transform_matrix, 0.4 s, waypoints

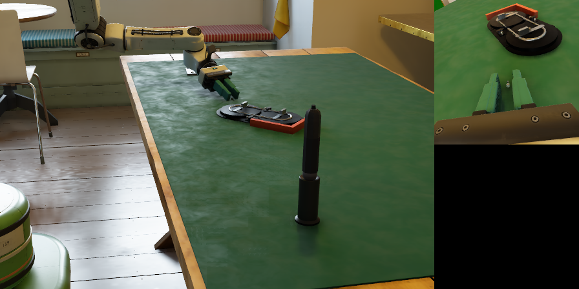R 764 53 18, 38 -84 -39, -91 -42 0, 22. Base. Camera 336 -1912 578, 18 92 -34, 98 -19 0
matrix: 0.165 -0.909 0.383 0.764 -0.358 -0.417 -0.836 0.053 0.919 0.000 -0.394 0.018; gripper: 0.022
base: 0.000 0.000 0.000

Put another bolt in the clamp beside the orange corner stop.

matrix: 0.166 -0.908 0.384 0.765 -0.357 -0.418 -0.835 0.052 0.919 0.001 -0.394 0.016; gripper: 0.010
